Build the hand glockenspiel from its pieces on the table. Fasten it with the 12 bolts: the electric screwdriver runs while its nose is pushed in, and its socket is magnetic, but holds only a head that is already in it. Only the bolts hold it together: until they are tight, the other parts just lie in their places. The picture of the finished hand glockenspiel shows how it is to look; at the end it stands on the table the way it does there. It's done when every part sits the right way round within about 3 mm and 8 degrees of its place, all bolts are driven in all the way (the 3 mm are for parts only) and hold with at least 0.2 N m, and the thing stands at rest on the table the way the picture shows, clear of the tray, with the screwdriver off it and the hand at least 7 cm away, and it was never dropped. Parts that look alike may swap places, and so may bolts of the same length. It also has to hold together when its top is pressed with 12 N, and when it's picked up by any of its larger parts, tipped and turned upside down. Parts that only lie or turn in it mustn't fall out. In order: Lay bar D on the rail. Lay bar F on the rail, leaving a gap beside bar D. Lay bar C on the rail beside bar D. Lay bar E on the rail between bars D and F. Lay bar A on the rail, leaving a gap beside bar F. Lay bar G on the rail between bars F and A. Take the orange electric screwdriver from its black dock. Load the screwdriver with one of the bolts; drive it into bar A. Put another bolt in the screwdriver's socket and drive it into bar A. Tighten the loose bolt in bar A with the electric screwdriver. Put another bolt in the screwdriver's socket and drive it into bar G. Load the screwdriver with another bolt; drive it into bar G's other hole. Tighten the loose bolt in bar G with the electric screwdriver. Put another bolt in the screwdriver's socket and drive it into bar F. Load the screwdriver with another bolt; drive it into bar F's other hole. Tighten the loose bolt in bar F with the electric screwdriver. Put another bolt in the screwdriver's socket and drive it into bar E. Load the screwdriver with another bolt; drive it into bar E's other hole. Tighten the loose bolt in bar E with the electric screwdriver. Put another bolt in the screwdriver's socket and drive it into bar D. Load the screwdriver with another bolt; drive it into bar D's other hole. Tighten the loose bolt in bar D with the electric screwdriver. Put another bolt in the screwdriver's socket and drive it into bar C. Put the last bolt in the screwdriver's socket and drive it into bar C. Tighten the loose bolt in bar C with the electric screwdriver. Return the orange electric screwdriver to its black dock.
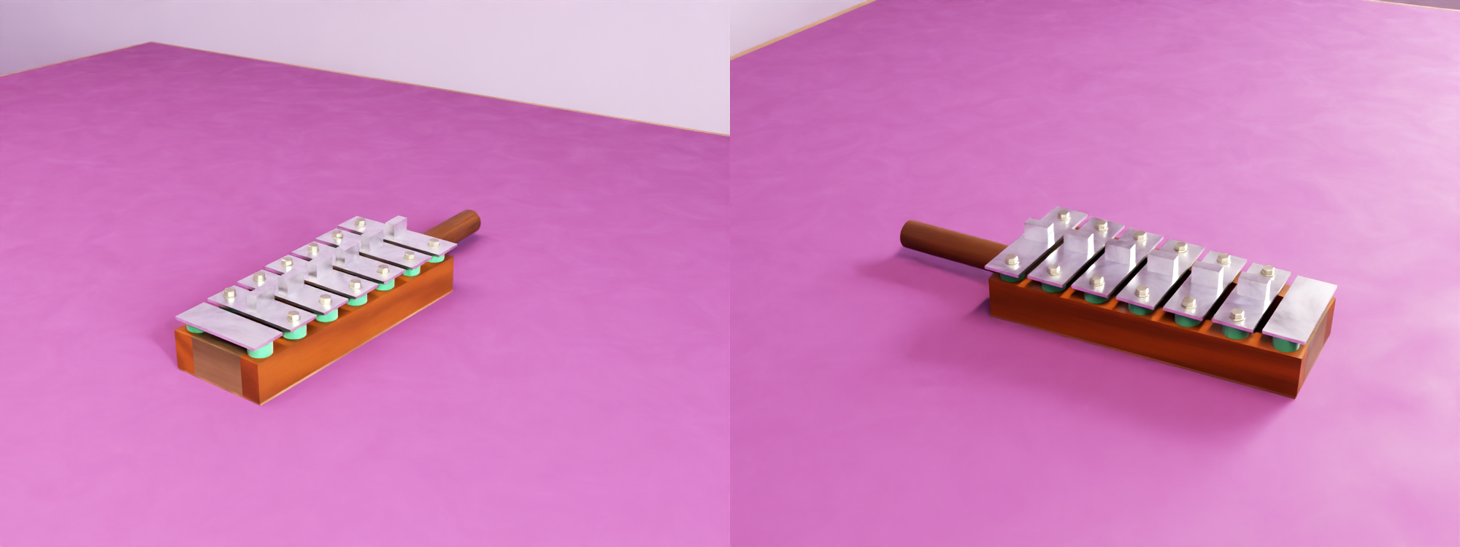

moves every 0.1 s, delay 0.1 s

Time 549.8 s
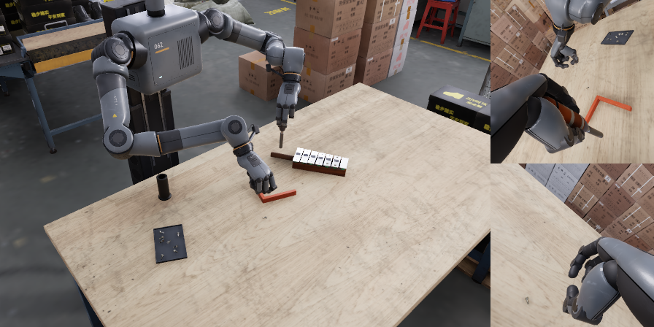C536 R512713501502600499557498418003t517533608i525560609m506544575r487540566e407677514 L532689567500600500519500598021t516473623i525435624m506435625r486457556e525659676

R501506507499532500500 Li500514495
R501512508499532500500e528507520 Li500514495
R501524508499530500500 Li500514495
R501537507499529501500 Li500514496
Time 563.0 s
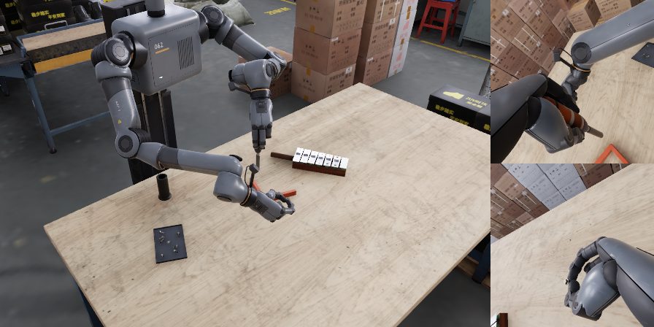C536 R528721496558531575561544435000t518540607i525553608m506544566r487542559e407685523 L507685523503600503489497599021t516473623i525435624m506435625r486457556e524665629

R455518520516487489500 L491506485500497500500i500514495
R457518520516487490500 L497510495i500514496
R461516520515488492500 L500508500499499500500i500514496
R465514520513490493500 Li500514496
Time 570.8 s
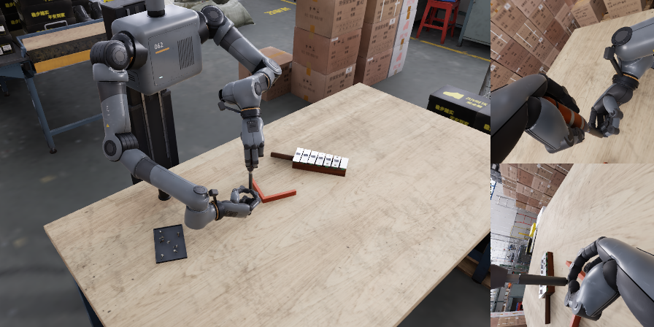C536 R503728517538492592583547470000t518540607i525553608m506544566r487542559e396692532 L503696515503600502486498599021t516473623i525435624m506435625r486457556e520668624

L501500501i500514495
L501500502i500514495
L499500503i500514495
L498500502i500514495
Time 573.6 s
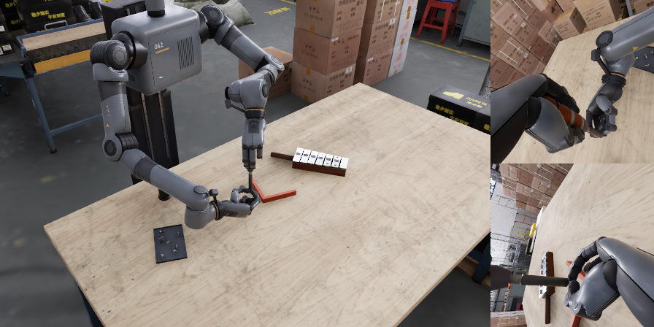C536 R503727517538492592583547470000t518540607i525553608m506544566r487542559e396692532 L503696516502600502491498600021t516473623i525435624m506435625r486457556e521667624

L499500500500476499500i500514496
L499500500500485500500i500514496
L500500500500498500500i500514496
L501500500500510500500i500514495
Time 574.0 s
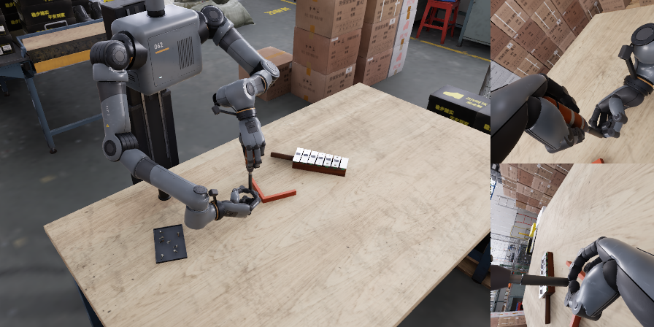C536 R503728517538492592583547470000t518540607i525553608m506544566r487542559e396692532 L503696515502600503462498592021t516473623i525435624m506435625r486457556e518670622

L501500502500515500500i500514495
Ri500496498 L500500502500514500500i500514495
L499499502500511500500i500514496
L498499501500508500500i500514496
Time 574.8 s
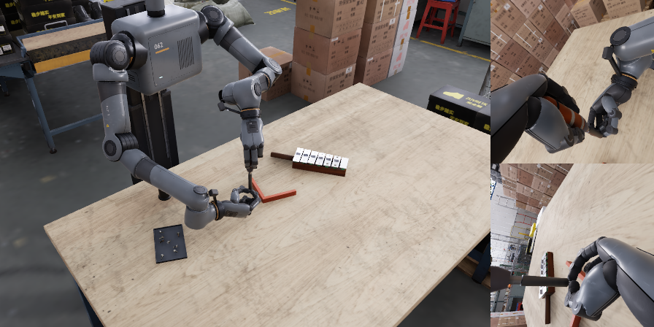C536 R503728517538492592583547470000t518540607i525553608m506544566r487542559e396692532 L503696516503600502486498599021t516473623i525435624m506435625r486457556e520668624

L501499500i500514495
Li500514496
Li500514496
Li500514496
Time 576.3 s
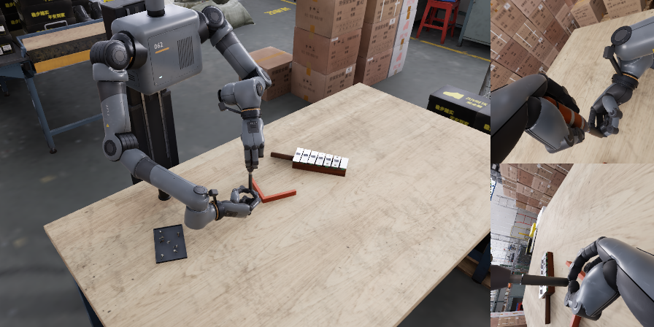C536 R503728517538492592583547470000t518540607i525553609m506544566r487542559e396692532 L503696516502600502486498599021t516473623i525435624m506435625r486457556e511678623

Li500514496
Li500514495
Li500514495
Li500514495
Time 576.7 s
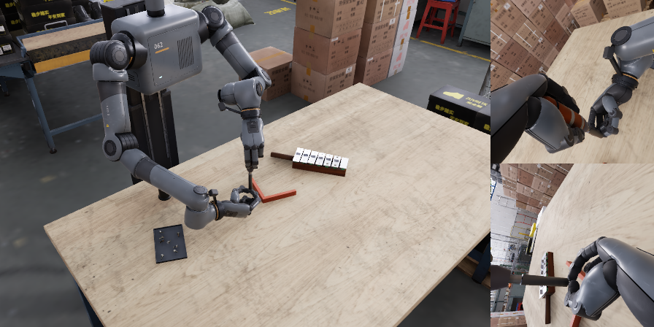C536 R503727517538492592583547470000t518540607i525553609m506544566r487542559e396692532 L503696516503600502486498599021t516473623i525435624m506435625r486457556e511678623

Li500514496
Li500514496
Li500514496
R500500500 Li500514495
R500501500t501502499 Li500514495
R500503500i500497498 Lt503469488i500514495
R500504500m500500501 Li500514495
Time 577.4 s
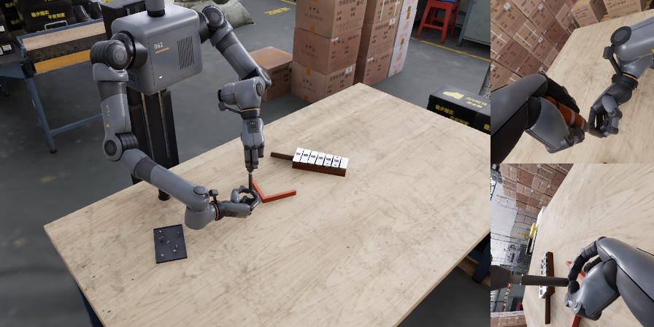C536 R503728517538492592583547470000t518540607i524553609m506544566r487542559e396692532 L503696516503600502486498599021t516473623i525435624m506435625r486457556e511678623

R499505500i500498498r500500501 Li500514495
R498505499 Li500514496
R498505497m500500501 Li500514496
R498503495t499501499i500499500r500499501 Li500514496
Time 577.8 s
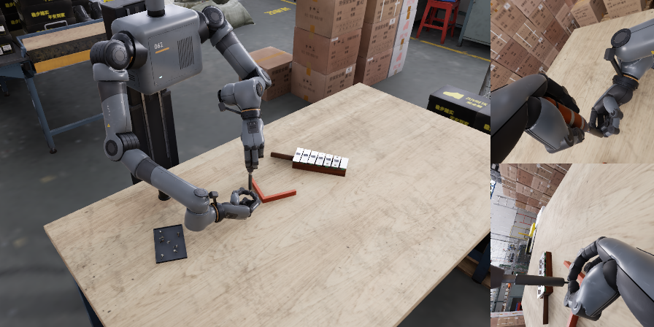C536 R503730516538492592583547470000t518541607i524552607m506544567r487542559e397692531 L503696516503600502486498599021t516473623i525435624m506435625r486457556e511678623

R498502495t499501500i500500501m500500501 Li500514495
R500500500m500500501 Lt504469488i500514495
Rr500500501 Li500514495
Ri500499500m500500501 Li500514495
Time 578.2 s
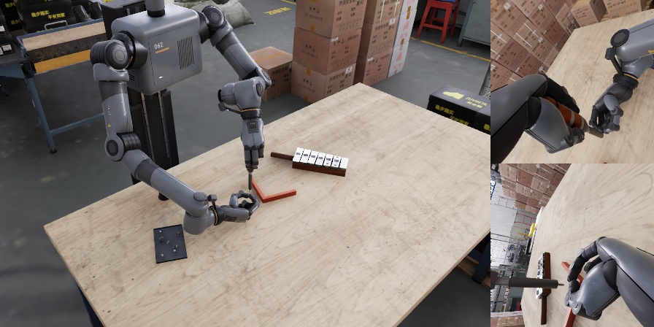C536 R503731515538492592583547470000t517541607i524553608m506544568r487541560e398692531 L503696516503600502486498599021t516473623i525435624m506435625r486457556e511678623

Li500514495
Li500514495
Rt500502499i500499499 Li500514495
Li500514495
Li500514495
Li500514496
Ri500499500 Li500514496
Li500514495
Li500514495
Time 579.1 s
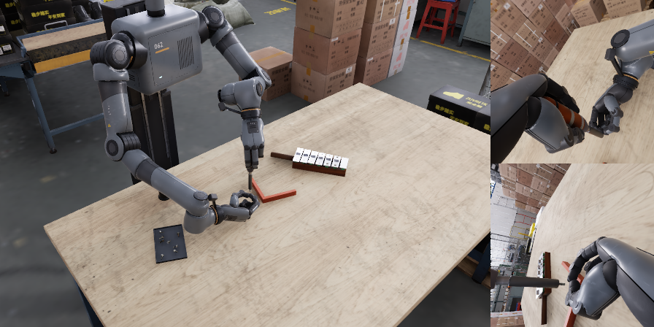C536 R503731515538492592583547470000t517541607i524552608m506544568r487541561e398692531 L503696516503600502486498599021t516473623i525435624m506435625r486457556e511678623

Li500514495
Li500514495
Li500514495
Li500514495
Li500514496
Li500514496
Li500514495
Li500514495
Li500514495
Li500514495
Li500514495
Li500514495
Li500514495
Li500514496
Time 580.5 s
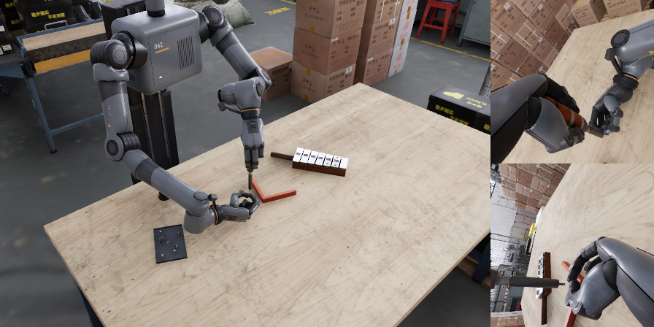C536 R503731515538492592583547470000t517541607i524552608m506544568r487541561e398692531 L503696516503600502486498599021t516473623i525435624m506435625r486457556e511678623

Li500514496
Li500514495
Li500514495
Li500514495
Li500514495
Li500514495
Li500514495
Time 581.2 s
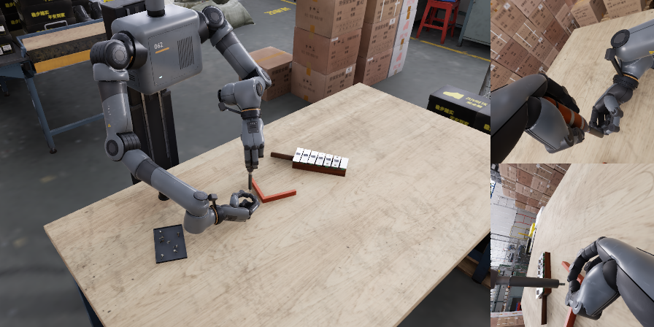C536 R503731515538492592583547470000t517541607i524552608m506544568r487541561e398692531 L503696516503600502486498599021t516473623i525435624m506435625r486457556e511678623

Li500514496
Li500514496
R499499499 L500497500i500514496
R497500494t500499500i500501500m500500502r500500502 L500492501i500514495
R494500487499499500500t500497501i500503501m500500505r500499504 L502487503i500514495
R488499480495495502500t500492501i501508501m500500506r500499505 L511488510i500514495
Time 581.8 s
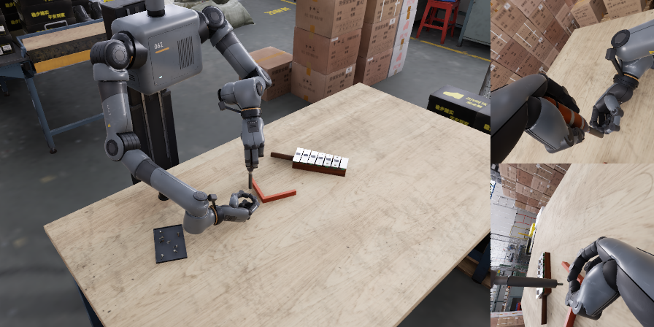C536 R502731513538492592583547470000t517541607i524553608m506544570r487541562e399691529 L503694516503600502486498599021t516473623i525435624m506435625r486457556e511677623

R483498477490490503500t500492501 L520493517i500514495
R481495477484486504500r500500502 L527498525500501500500i500514495
R479492479480482504500 L532501530i500514495
R478491480478480502500 L535502533500501500500i500514496
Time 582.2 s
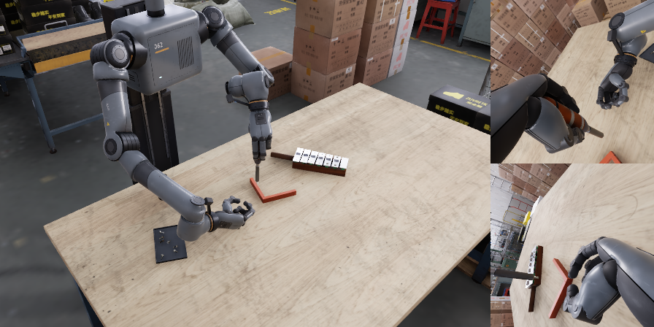C536 R494730503522511597585546475003t517533608i525560609m506544575r487540566e400684520 L513692524503600502486498599021t516473623i525435624m506435625r486457556e515678632

R478492481477480500500 L536502533i500514496
R478494481477480497500 L537501532500501500500i500514496
R478495482478480495500 L536501532i500514495
R477496483479480493500 L536501531t505469488i500514495
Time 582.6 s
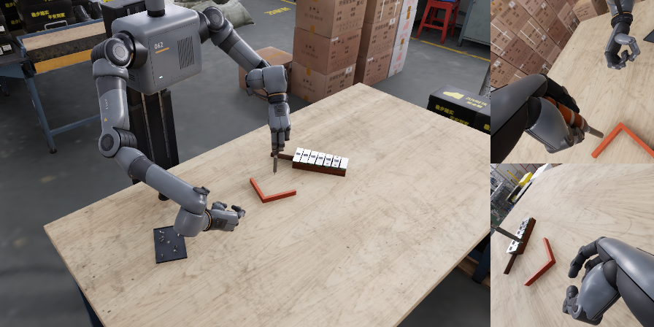C536 R483728495494543590592538488003t517532608i525560609m506544575r487540567e400677513 L529693539503600501488499599021t516473623i525435624m506435625r486457556e518677647

R476496483479481492500 L536502531501501500500i500514495
R476499483479481491500 L536502532i500514495
R476501483479480490500 L536502532500501500500t504469488i500514495
R476503484480480490500 L536502532i500514495
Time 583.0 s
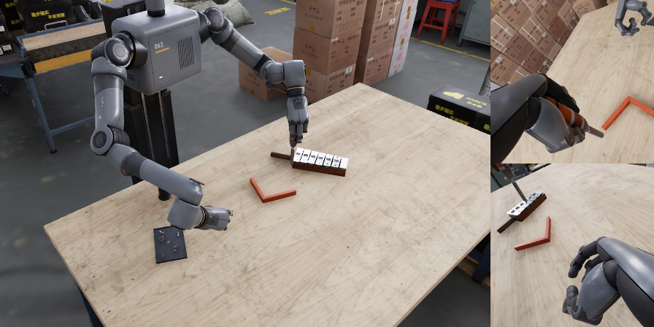C536 R472728486478571567597524506003t517532608i525560609m506544575r487540567e394674510 L545694553503600502489498599021t517473623i525435624m506435625r486457556e519675659

R475505484481481489500 L536502532t503469488i500514495
R474507483482481487500 L536502531501501499500i500514496
R474509484483480486500 L536502531i500514496
R474511484484480484500 L535501531500501500500i500514496
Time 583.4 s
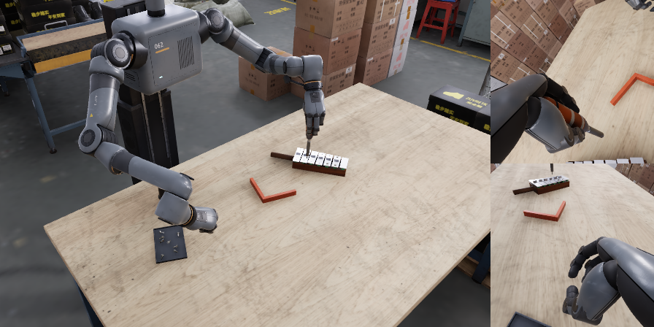C536 R461731477478591536595511530003t517532608i525560609m506544575r487540567e384674510 L561696567503600502491498600021t517473623i525434624m506435625r486457556e520671667

R474511484487481482500 L535501531i500514495
R476510485490482483500 L534501529i500514495
R478511486492484485500 L530503526i500514495
R483514489494488488500 L523507520500501500500i500514495
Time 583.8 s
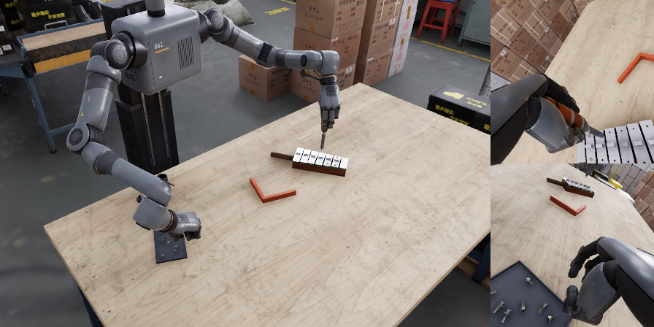C536 R451736470496599514584496554003t517532608i525560609m506544575r487540567e377674511 L576697580503600502492499600021t517473623i525435624m506435625r486457556e521668671

R489517493496492491500 L517510515i500514496
R494517496 L509512508i500514496
R498514498500498499500 L503511503i500514496
L500506501i500514495
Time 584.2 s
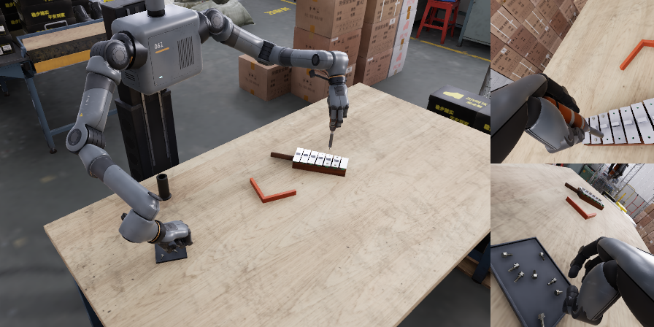C536 R447743467505599510577490563003t517532608i525560609m506544575r487540567e379676512 L582702585503600502492499600021t517473623i525435624m506435625r486457556e521668672

R500501500 L500501500i500514495
R499500501 Li500514495
Li500514495
Li500514495
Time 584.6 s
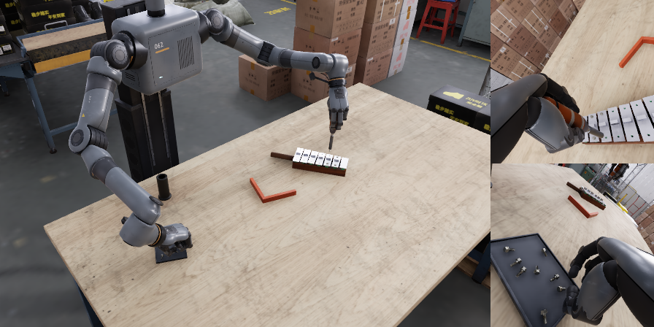C536 R447744467505599510576490564003t517532608i525560609m506544575r487540567e379676512 L582703585503600502492498600021t517473623i525435624m506435625r486457556e521668672

Li500514496
Li500514496
Li500514496
Li500514495
Li500514495
Li500514495
Li500514495
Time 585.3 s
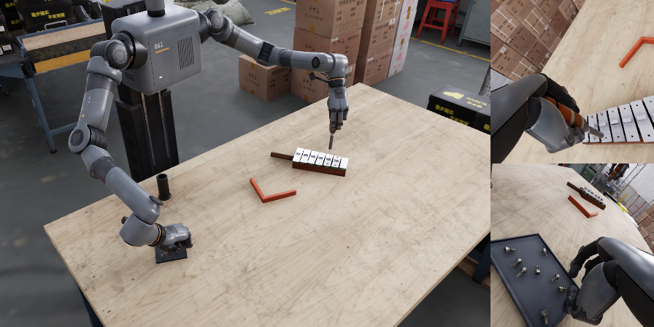C536 R447744467505599510576490564003t517532608i525560609m506544575r487540567e379676512 L582703585503600502492498600021t517473623i525435624m506435625r486457556e521668672

Li500514495
Li500514496
Li500514496
Li500514496
Li500514495
Li500514495
Li500514495
Lt503469488i500514495
Li500514495
Li500514496
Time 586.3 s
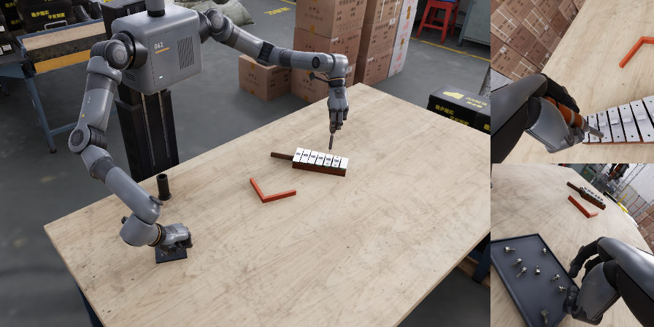C536 R447744467505599510576490564003t517532608i525560609m506544575r487540567e379676512 L582703585503600502492498600021t516473623i525435624m506435625r486457556e521668672

Li500514496
Li500514496
Li500514495
Li500514495
Li500514495
Li500514496
Li500514496
Li500514496
Li500514495
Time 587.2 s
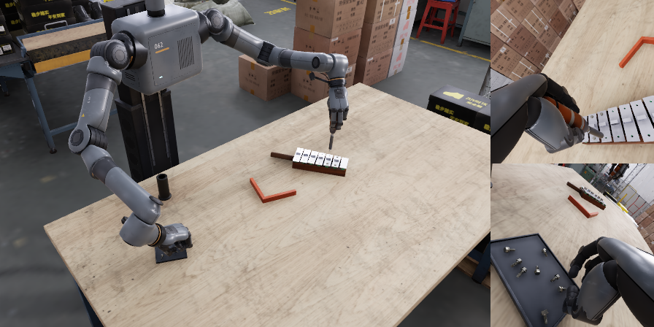C536 R447744467505599510576490564003t517532608i525560609m506544575r487540567e379676512 L582703585503600502492498600021t516473623i525435624m506435625r486457556e521668672

Li500514495
Li500514495
Lt504469488i500514495
Li500514495
Li500514496
Li500514496
Li500514496
L500501500500500499500i500514495
L500504500i500514495
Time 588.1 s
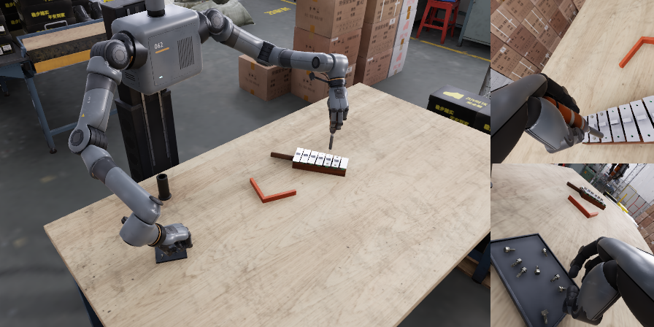C536 R447744467505599510576490564003t517532608i525560609m506544575r487540567e379676512 L582703585503600502492498600021t516473623i525435624m506435625r486457556e521668672

L500505500i500514495
L500505501i500514495
L499506501i500514495
L499507500499500499500i500514496
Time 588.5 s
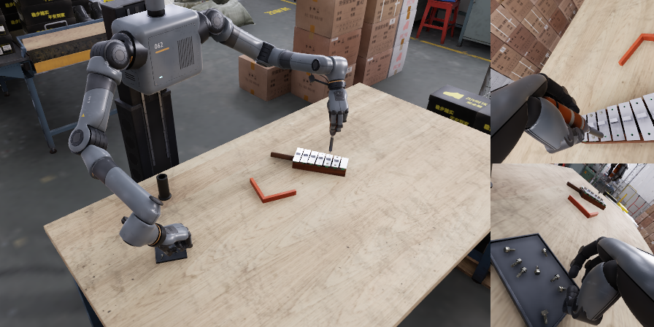C536 R447744467505599510576490564003t517532608i525560609m506544575r487540567e379676512 L582706585504600502492498600021t516473623i525435624m506435625r486457556e520669672

L500505500i500514496
L500503500500500500500i500514496
L499502500i500514495m499517492
Li500514495
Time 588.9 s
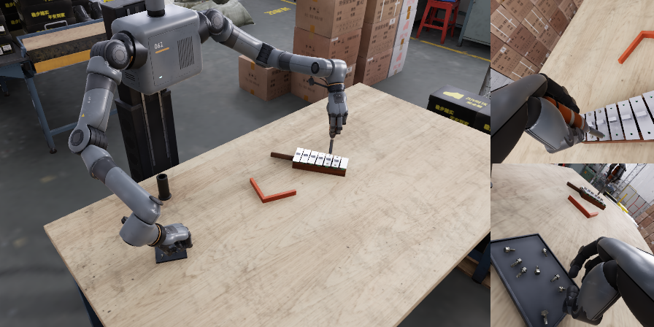C536 R447744467505599510576490564003t517532608i525560609m506544575r487540567e379676512 L582708585504600501492499600021t516473623i525435624m506435625r486457556e519670672

L499500500i500514495
Li500514495
Li500514495
Li500514496
Li500514496
L501499500i500514496
Li500514495
L501500501i500514495
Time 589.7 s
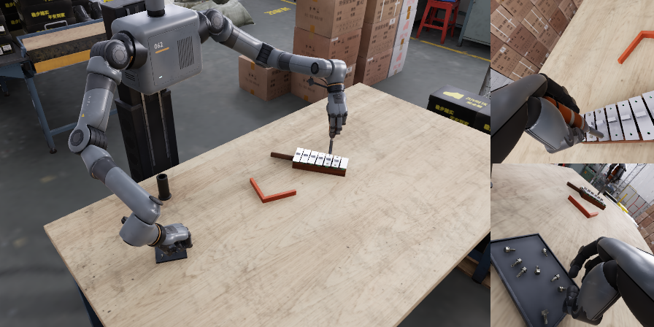C536 R447744467505599510576490564003t517532608i525560609m506544575r487540567e379676512 L582708585504600501492499600021t516473623i525435624m506435625r486457556e520670672

L499500502i500514495
L498499501i500514495
Lt505469488i500514495
L499499499i500514495
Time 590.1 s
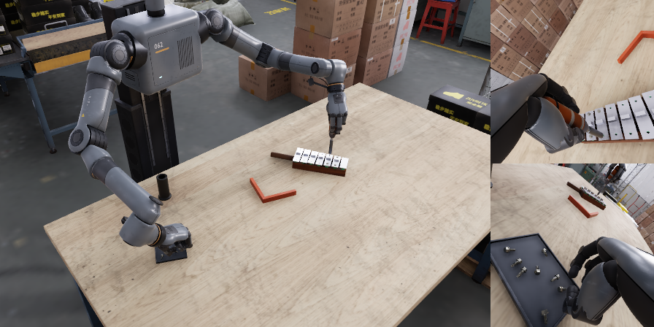C536 R447744467505599510576490564003t517532608i525560609m506544575r487540567e379676512 L582708586504600501492499600021t516473623i525435624m506435625r486457556e519670672

L500500498i500514496
L501499498t504469488i500514495
L501498500i500514495
L501499501t503469488i500514495
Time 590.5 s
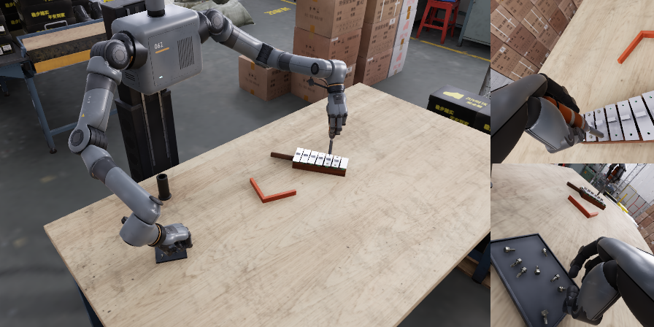C536 R447744467505599510576490564003t517532608i525560609m506544575r487540567e379676512 L582708585504600501492499600021t517473623i525435624m506435625r486457556e520670672

L500500502i500514496
Li500514496
Li500514495
Li500514495
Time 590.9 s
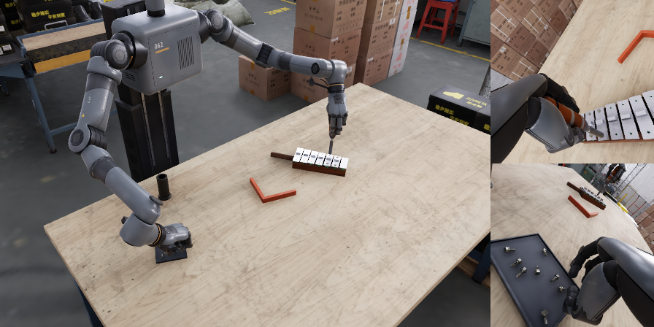C536 R447744467505599510576490564003t517532608i525560609m506544575r487540567e379676512 L583709585504600501492499600021t517473623i525434624m506435625r486457556e519670672

L500499499i500514495
Li500514496
L499500500i500514496
Li500514496
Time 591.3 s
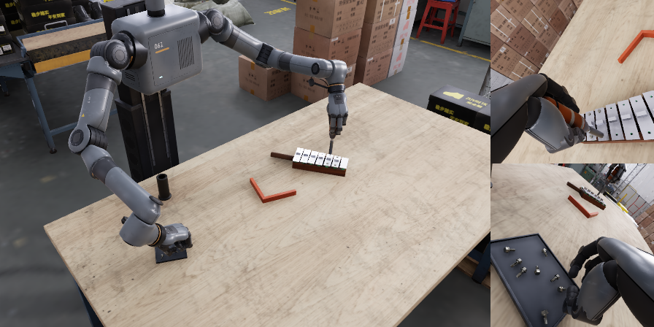C536 R447744467505599510576490564003t517532608i525560609m506544575r487540567e379676512 L583709585504600501492499600021t517473623i525434624m506435625r486457556e519670672

L500500500i500514495
L500500500i500514495
Li500514495
L499500500i500514495
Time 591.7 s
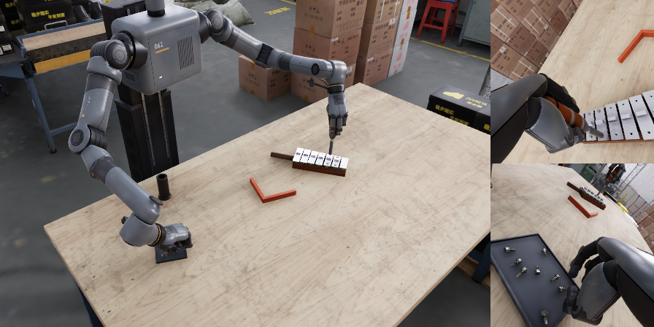C536 R447744467505599510576490564003t517532608i525560609m506544575r487540567e379676512 L583709585504600501492499600021t517473623i525435624m506435625r486457556e519670672

Li500514495
L499500500i500514496
L500500500i500514496
L501500500i500514496
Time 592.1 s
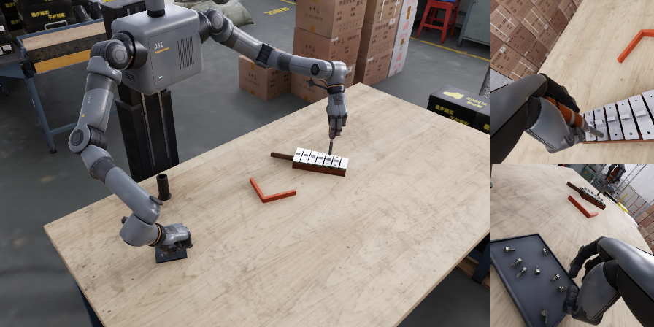C536 R447744467505599510576490564003t517532608i525560609m506544575r487540567e379676512 L582710585504600501492499600021t517473623i525434624m506435625r486457556e519670672

Li500514495
L500499501i500514495
Lt503469488i500514495
L499499501i500514495
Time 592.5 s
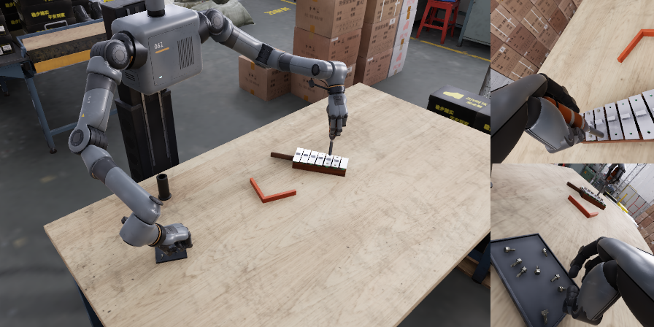C536 R447744467505599510576490564003t517532608i525560609m506544575r487540567e379676512 L583710585504600501492499600021t517473623i525435624m506435625r486457556e519670672

Li500514496
L499500500i500514496
L499500499i500514496
L500500499i500514495
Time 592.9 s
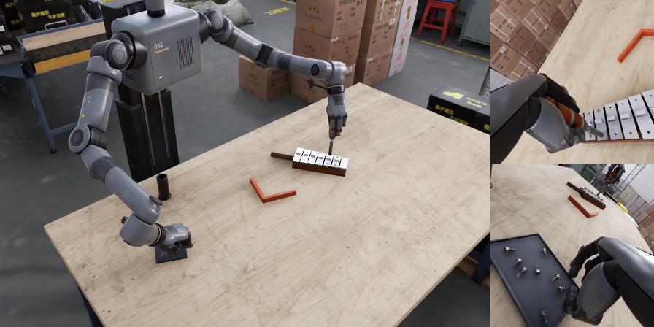C536 R447744467505599510576490564003t517532608i525560609m506544575r487540567e379676512 L582710585504600501492499600021t516473623i525435624m506435625r486457556e519670672

Li500514495
Li500514495
L500500501i500514496
L500499501i500514496
Li500514496
Li500514495
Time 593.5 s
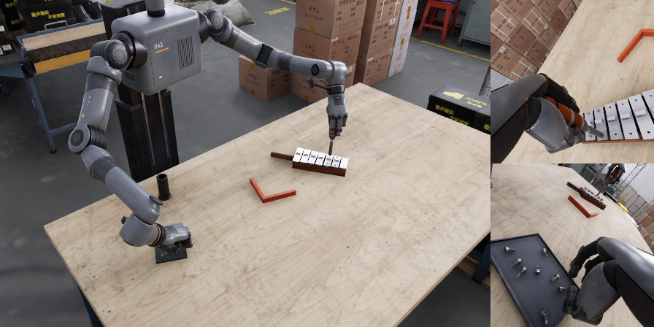C536 R447744467505599510576490564003t517532608i525560609m506544575r487540567e379676512 L583710585504600501492499600021t516473623i525435624m506435625r486457556e519670672

Li500514495
Li500514495
Li500514495
Li500514496
Li500514496
Li500514496
Li500514495
Li500514495
Li500514495
Li500514496
Li500514496
Li500514496
Li500514495
Li500514495
Li500514495
Li500514495
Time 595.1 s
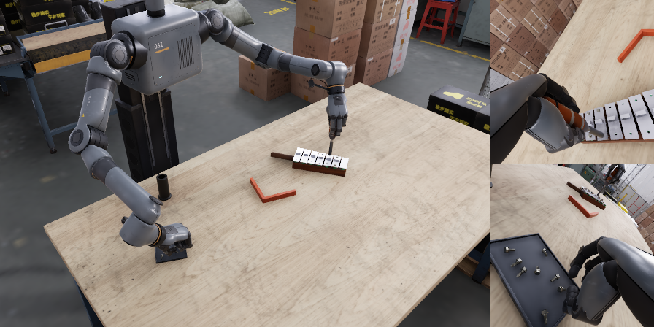C536 R447744467505599510576490564003t517532608i525560609m506544575r487540567e379676512 L583710585504600501492499600021t516473623i525435624m506435625r486457556e519670672

Li500514496
Li500514496
Li500514496
Li500514495
Li500514495
Li500514495
Li500514496
Li500514496
Li500514496
Li500514495
Li500514495
Li500514495
L500501500i500514495
L499502500i500514496
L499503500i500514496
L500505500i500514496
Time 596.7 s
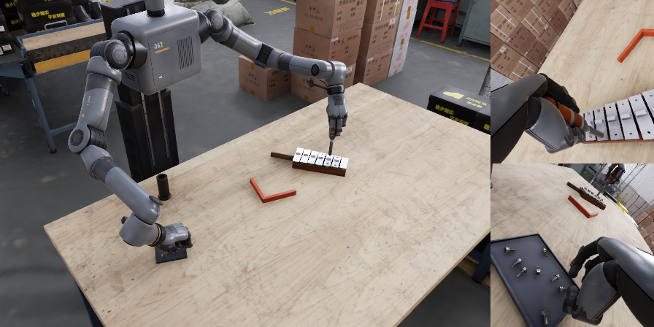C536 R447744467505599510576490564003t517532608i525560609m506544575r487540567e379676512 L582710585504600501492499600021t516473623i525435624m506435625r486457556e519671672

L500506500i500514495
Li500514495
L500506501i500514496
Li500513496
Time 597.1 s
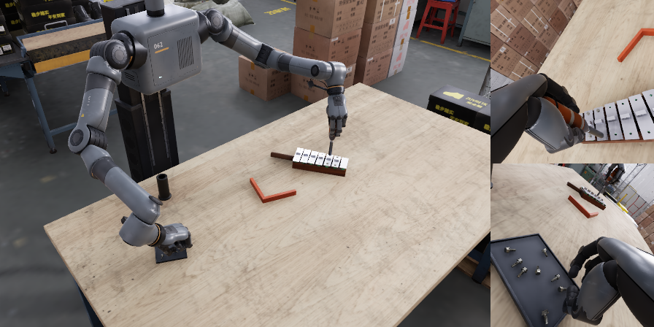C536 R447744467505599510576490564003t517532608i525560609m506544575r487540567e379676512 L582711585505600501492499600021t516473623i525435624m506435624r486457556e519671671

Li500514496
Li500514496
Li500514496
Li500514496
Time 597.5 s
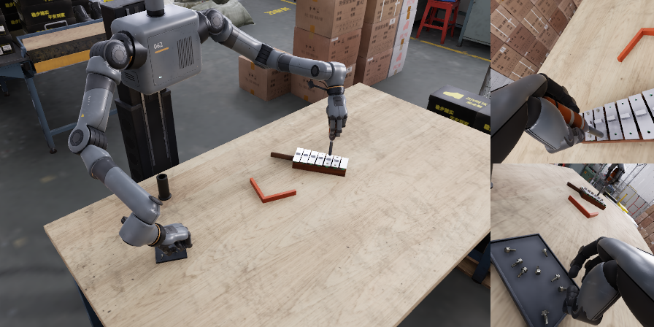C536 R447744467505599510576490564003t517532608i525560609m506544575r487540567e379676512 L582711585505600501492499600021t516473623i525435624m506435625r486457556e519671671

Li500514496
L499505500i500514496
Li500514495
L500505500i500514495
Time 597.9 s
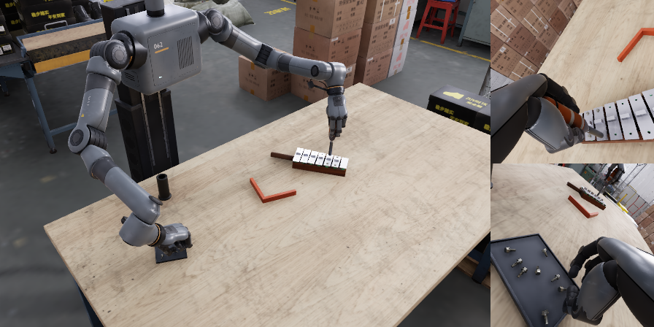C536 R447744467505599510576490564003t517532608i525560609m506544575r487540567e379676512 L582711585505600501492499600021t516473623i525435624m506435625r486457556e519671671

Li500514496
L500505501i500514496
L500505501i500514496
Li500514496
